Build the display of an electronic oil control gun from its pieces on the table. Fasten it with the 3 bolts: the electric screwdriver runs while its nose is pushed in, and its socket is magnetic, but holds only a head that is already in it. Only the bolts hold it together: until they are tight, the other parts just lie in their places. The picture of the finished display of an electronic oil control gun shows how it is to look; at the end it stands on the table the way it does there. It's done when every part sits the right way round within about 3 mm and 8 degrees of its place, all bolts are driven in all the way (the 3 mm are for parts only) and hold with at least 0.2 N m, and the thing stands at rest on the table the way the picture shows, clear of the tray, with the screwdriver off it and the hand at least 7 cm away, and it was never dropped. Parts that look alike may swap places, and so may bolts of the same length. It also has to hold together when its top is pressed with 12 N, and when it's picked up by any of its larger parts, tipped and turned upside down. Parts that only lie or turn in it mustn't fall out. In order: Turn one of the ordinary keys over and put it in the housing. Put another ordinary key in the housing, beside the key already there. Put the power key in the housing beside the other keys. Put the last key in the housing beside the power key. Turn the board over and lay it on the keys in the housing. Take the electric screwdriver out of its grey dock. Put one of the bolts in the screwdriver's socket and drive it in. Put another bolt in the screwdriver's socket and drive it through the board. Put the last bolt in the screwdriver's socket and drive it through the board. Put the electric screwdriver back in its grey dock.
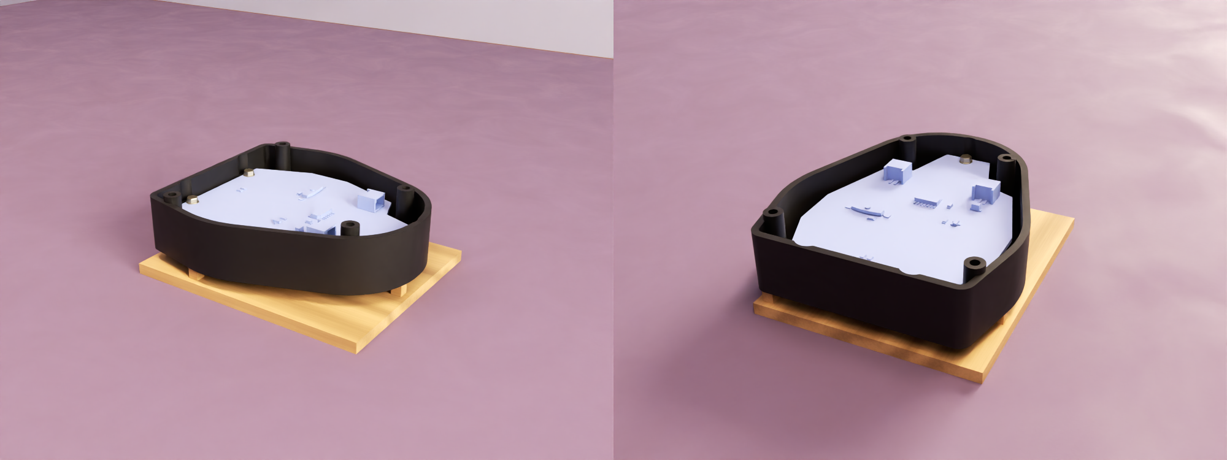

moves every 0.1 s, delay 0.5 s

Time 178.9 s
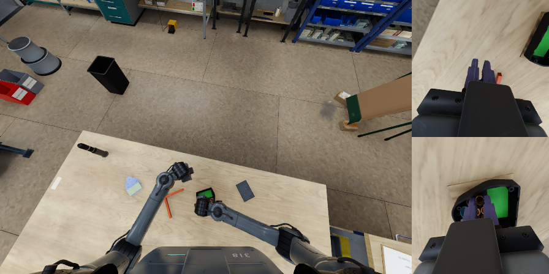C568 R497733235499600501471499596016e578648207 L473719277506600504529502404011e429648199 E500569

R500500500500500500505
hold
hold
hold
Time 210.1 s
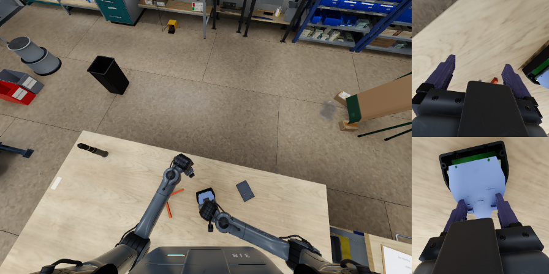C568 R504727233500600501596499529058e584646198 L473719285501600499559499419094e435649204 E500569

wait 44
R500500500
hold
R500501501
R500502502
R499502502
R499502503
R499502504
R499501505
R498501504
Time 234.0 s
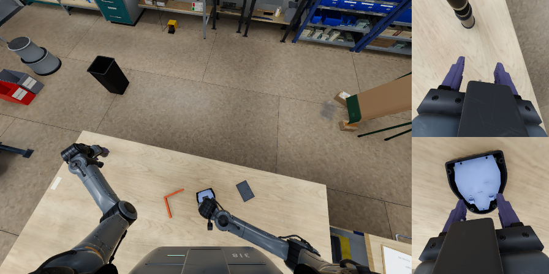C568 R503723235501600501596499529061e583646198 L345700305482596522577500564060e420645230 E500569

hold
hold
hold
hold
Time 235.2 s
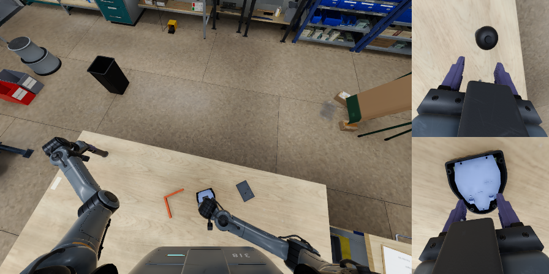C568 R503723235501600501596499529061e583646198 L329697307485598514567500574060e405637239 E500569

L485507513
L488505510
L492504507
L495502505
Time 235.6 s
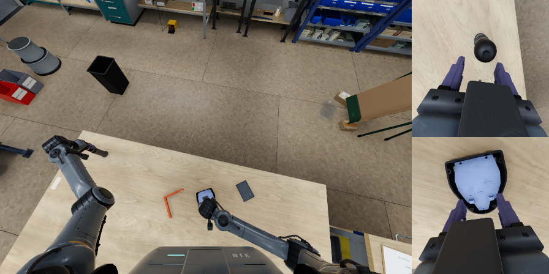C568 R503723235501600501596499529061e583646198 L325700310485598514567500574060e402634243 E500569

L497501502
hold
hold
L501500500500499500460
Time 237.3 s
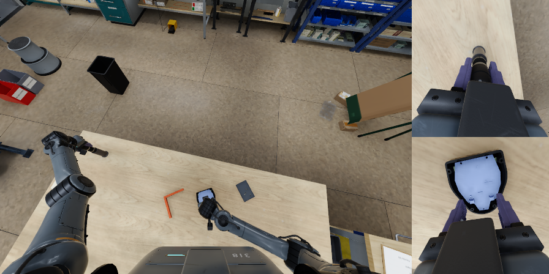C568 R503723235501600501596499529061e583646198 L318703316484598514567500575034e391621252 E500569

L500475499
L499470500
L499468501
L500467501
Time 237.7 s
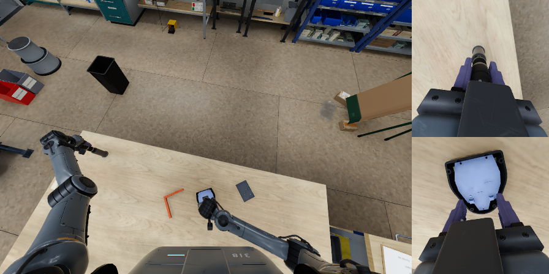C568 R503723235501600501596499529061e583646198 L318701316484598514567500575034e392622252 E500569

L500468501
L499472500
L499476500
L499483500
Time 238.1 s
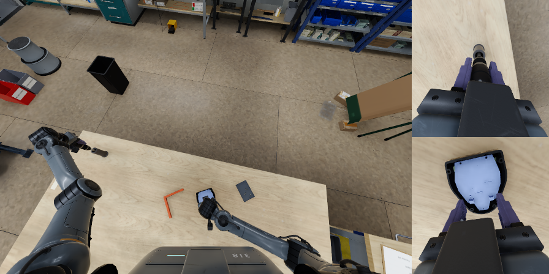C568 R503723235501600500596499529061e583646198 L318689316484598514567500575034e394625249 E500569

L500489500
hold
hold
hold
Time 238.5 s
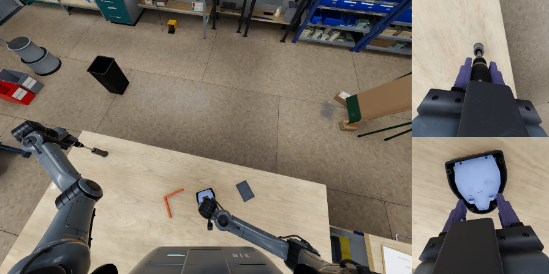C568 R503723235501600501596499529061e583646198 L318676316484598514567500575034e394626249 E500569

hold
hold
hold
hold
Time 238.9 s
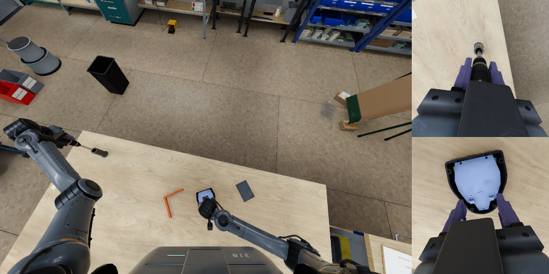C568 R503723235501600501596499529061e583646198 L318672316484598514567500575034e394626249 E500569

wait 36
R502500501500499500500
R506501502500496499460
R514502504499492498460
R523503508498488498460
R531504509497483497500
R537506511497480496500
R540506513497478496460
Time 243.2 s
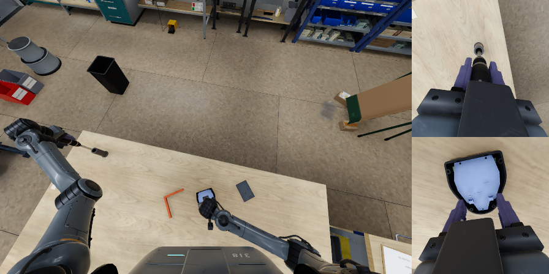C568 R504724235501600501595499530061e583646198 L318673316484598514567500575034e394626249 E500569

R540505513497477496471
R540505512497477496500 L499498500
R540505512497477495500
R539505512497477495500
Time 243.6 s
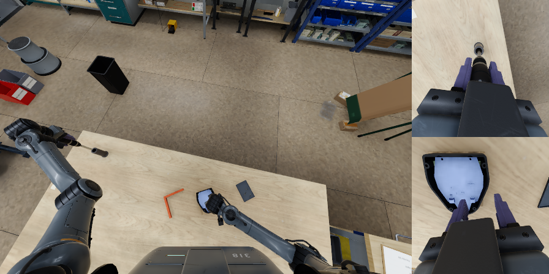C568 R515725238505600498586497550046e586645195 L318673316485598514567500575034e394626249 E500569

R538505513497477496500
R537505512497477496500
R536505512497477496500
R535505513497478496500
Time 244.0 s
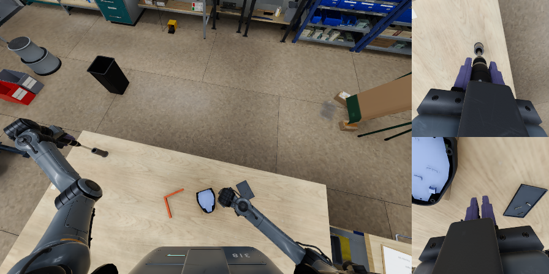C568 R533728244512599496563495577010e591643191 L318672316484598514567500575034e394625249 E500569

R533506512498479495500
R528506510498482496500
R522506508498486497500
R513506504499491498500
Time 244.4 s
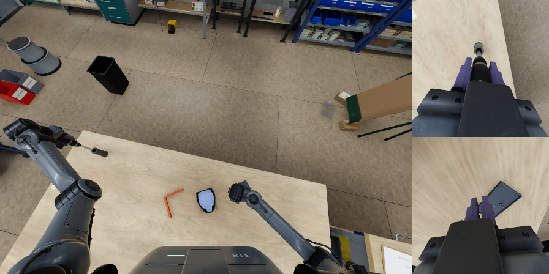C568 R550730249520598497532496595010e597641193 L318672316484598514567500575034e394625249 E500569

R506504502500496499500
R502502501
hold
hold
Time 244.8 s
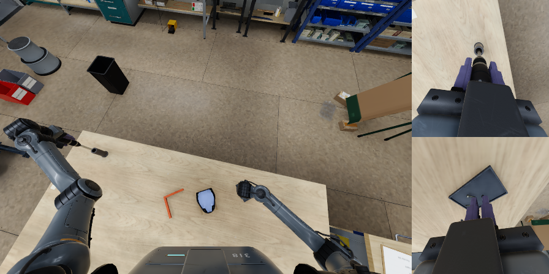C568 R564732254526596501502499600010e605637200 L318672316484598514567500575034e394625249 E500569

hold
hold
hold
hold
hold
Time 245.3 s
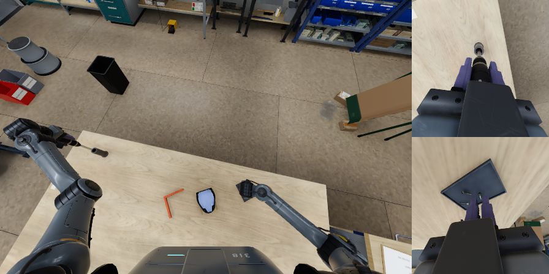C568 R567734254528596502496499600010e608636203 L318672316484598514567500575034e394625249 E500569

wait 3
R500501500
R501502500
R503503500
R507504501
R509506501
R508506501
R505504500
R502502501
hold
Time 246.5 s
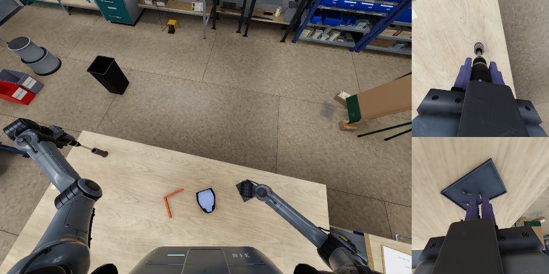C568 R568735254528596502496499600010e609636203 L318672316484598514567500575034e394625249 E500569

hold
hold
hold
hold
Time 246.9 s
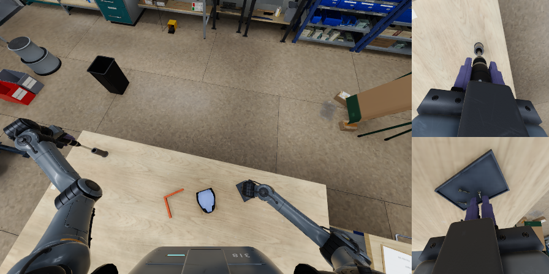C568 R571737254528596502496499600010e610635204 L318672316484598514567500575034e394625249 E500569

hold
R500501500
R500502500
R500503500
R499505500
R499505500
R499504500
R500504500
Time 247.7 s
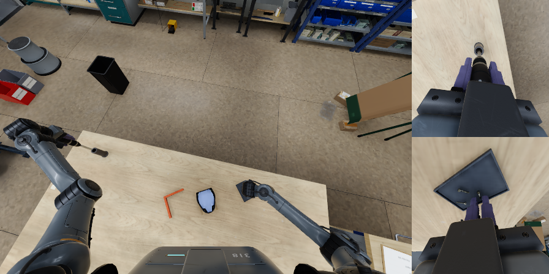C568 R571737255528596502496499600010e610635205 L318672316484598514567500575034e394625249 E500569

R500500500
hold
hold
hold
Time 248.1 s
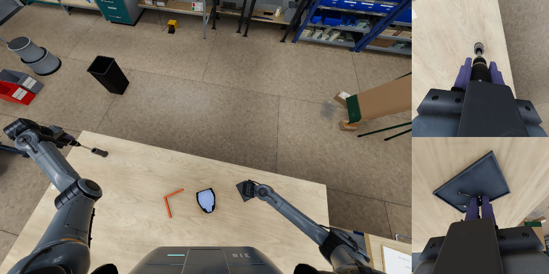C568 R571739255528596502496499600010e610635206 L318672316484598514567500575034e394625249 E500569

hold
hold
hold
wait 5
R499500500499500500490
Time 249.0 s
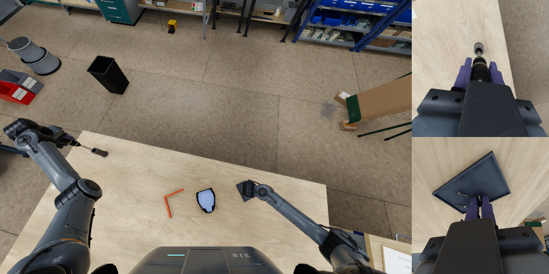C568 R571739255528596502496499600010e610635206 L318672316484598514567500575034e394625249 E500569

hold
hold
hold
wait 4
R500499500
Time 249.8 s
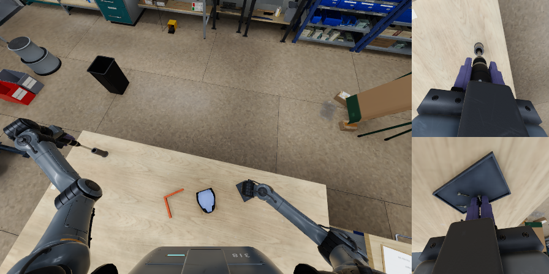C568 R571739255528596501496500600003e609635205 L318672316484598514567500575034e394625249 E500569

R500495500
R500489500
R499482500
R500477500
R500475500500500500500
R500477500
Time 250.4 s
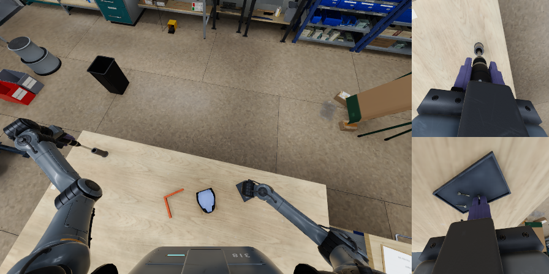C568 R571739255528596501496500600002e609635205 L318672316484598514567500575034e394625249 E500569

R500484501
R500491501
hold
R500499500
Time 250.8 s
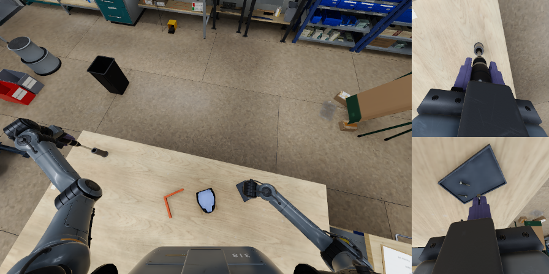C568 R571732254527596501496500600002e610635201 L318672316485598514567500575034e394625249 E500569

hold
hold
hold
hold
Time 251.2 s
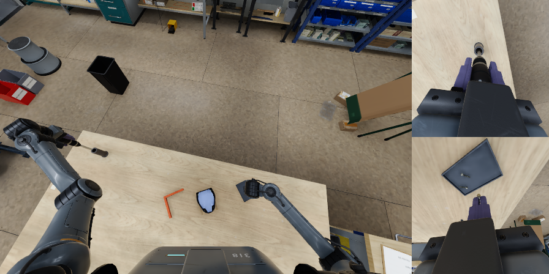C568 R571724255527596501496500600002e607635195 L318672316484598514567500575034e394625249 E500569

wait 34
R499500500 L501499500
R497500501501499501500 L506499499
R494501502502499503500 L513500497501499501500
R490501503503499504500 L523501495502497502500
R485502503503498506500 L533503494503497502500
R481502505504497508500 L540503492503497502500
R479502506505497509500 L544503491503496502500
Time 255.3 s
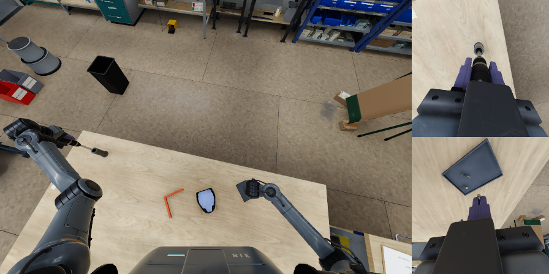C568 R571724254527596501496500600002e607635194 L318672316484598514567500575034e394626249 E500569

R479502505505498509500 L546503491503496501500
R478502505504498509500 L546503490503496501500
R478502505503498509500 L545502490502497501500
R479502505503499509500 L545502490502498500500
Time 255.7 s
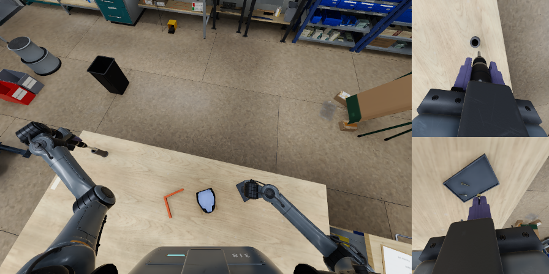C568 R565725256520598506493495600002e610634197 L330673314481597517564499577034e403634244 E500569

R478502505503499509500 L546503490502498500500
R478502505502499510500 L547504490501498500500
R478502504502499510500 L546504490501498499500
R479502504502500510500 L546503490501498499500
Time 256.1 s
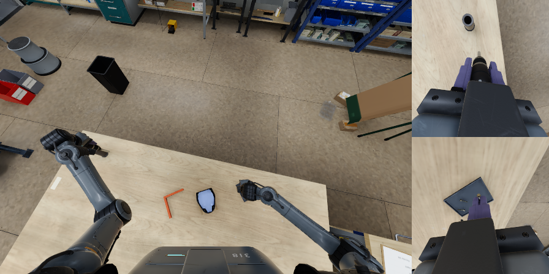C568 R556726258507599513491487599002e614632201 L350674309477595520559497581034e415644231 E500569

R479502505501500510500 L547503489501498499500
R479502504500500510500 L547503489
R479501504500500510500 L547503489500499498500
R479501504500501510500 L547503488500499498500
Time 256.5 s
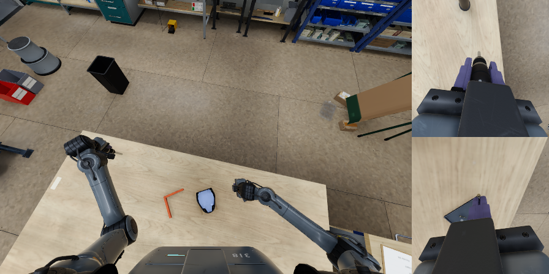C568 R546727261492598517492482598002e613632202 L371676304476595522556495582034e423648217 E500569

R480502505500501510500 L547503488500499497500
R479501505500501510500 L546503489499500497500
R480501504500502510500 L546503490499500497500
R479501504499502511500 L547503489499500497500
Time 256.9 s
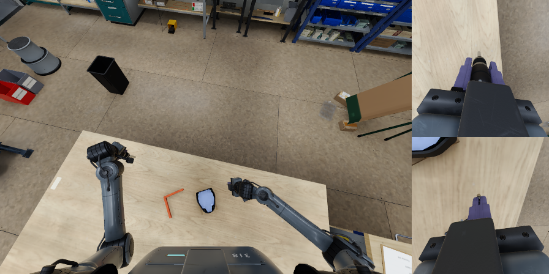C568 R538728262479596518494480598002e611634202 L389677300477595522554493584034e422648203 E500569

R479501503498502511500 L547504487498501496500
R480501504498502511500 L547503488498501496500
R481501504498503511500 L548503489498501496500
R481501504498503510500 L547503489498501496500
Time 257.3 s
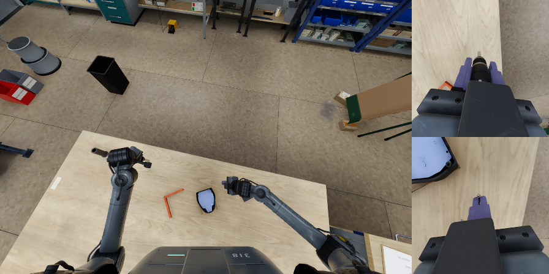C568 R528728265464591519500480598002e607636203 L413679294481596522553492584034e416645195 E500569

R480500504498503510500 L547503488498501495500
R480500504498504511500 L548502488497501495500
R481500504498504511500 L548502487497502495500
R481500504498504511500 L547503487497502494500
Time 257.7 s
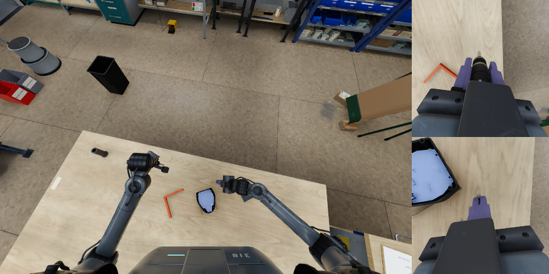C568 R519729266449584518506483598002e603639203 L434681288486597519553491584034e411644195 E500569

R481500504497505511500 L547503487496502494500
R482500504497505511500 L546503488496502494500
R484500504498504510500 L541503490497502495500
R486500503498503508500 L534502491497501495500
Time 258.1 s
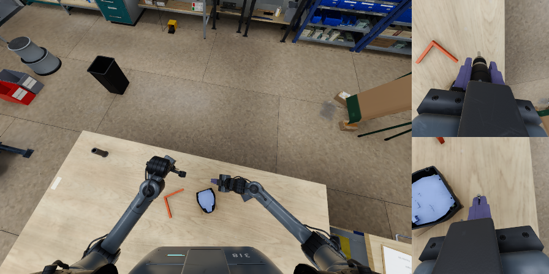C568 R510729268437576519514487598002e598641204 L456682282493598516554490584034e411644199 E500569

R490500502499502505500 L523500493498501496500
R495500501500502503500 L513499496499501498500
R498500500 L505500498
hold
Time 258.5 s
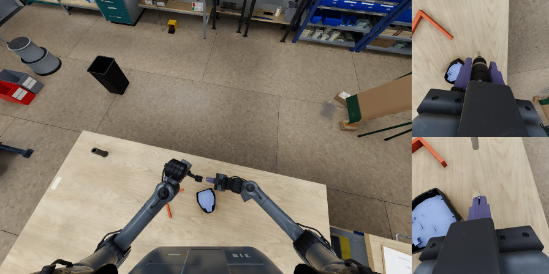C568 R502729270427565521523494597002e593644205 L476684276502599510555490583034e419647202 E500569

hold
hold
hold
hold
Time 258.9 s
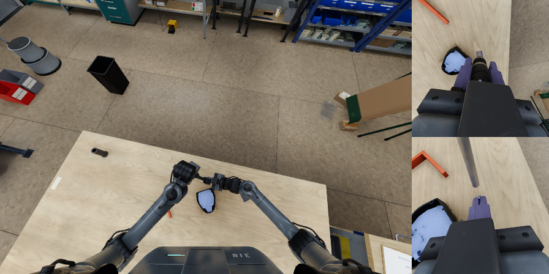C568 R498729270423560523526497596002e589645205 L485684274506599508556490582034e424648203 E500569

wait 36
R500499500
R499496501
R498493501
R497491500
R498492500
R500495500
R500497501
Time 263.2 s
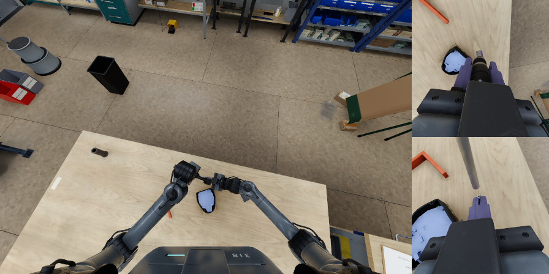C568 R498729271423560523526497596002e589645205 L485684273506599508556490582034e424648203 E500569

R499497501
hold
R498499500
R498499499
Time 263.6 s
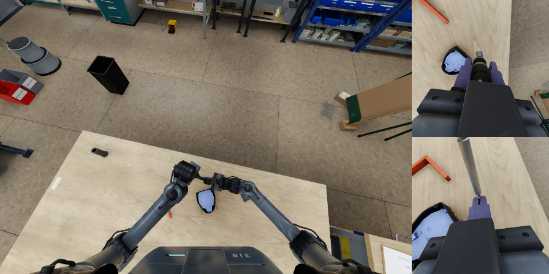C568 R497725271423560523526497596002e590645204 L485684273506599508556490582034e424648203 E500569

R499499498
R501499499 L500499501
R502500499
R502500500
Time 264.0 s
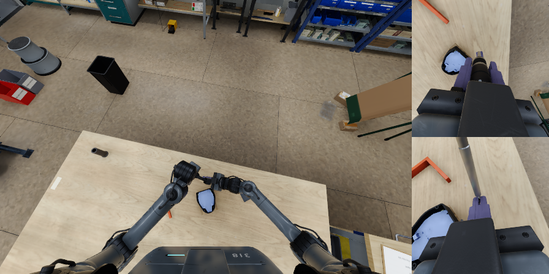C568 R497724271423560523526497596002e590645204 L485684273506599508556490582034e424648203 E500569

R502499501
R501499502
hold
R498500502
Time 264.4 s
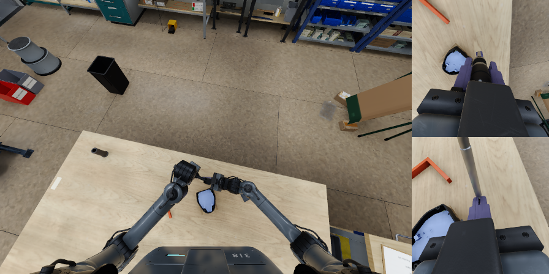C568 R496724270423560523526497596002e590645203 L485684273506600507556490582034e425648203 E500569

R497500501
hold
R500499499
hold
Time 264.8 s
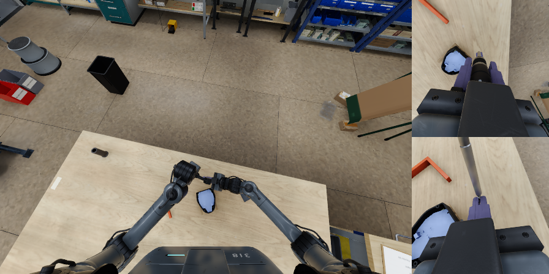C568 R497724271423560523526497596002e591644203 L485684274507599508556490582034e424648203 E500569

R501500499
hold
hold
hold
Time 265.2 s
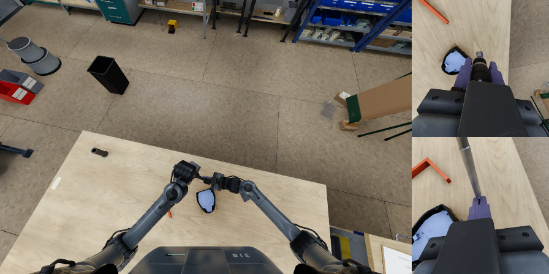C568 R496724271423560523526497596002e590645204 L485684274506599508556490582034e424648203 E500569

hold
hold
hold
hold
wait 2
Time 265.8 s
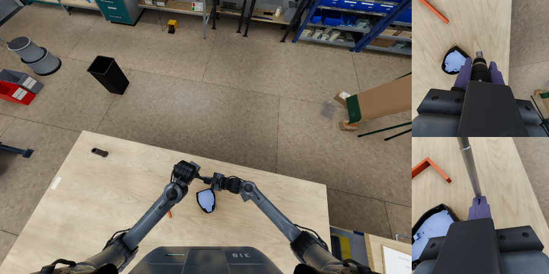C568 R497724271423560523526497596002e590645204 L485684273507599508556490582034e425648203 E500569

hold
L500499500501504500500
L500499501503511500500
L500499501504516499500
L500500501504516499500
L501499500504516500500
L501499501505516500500
L500500501504517499500
L500500500504516499500
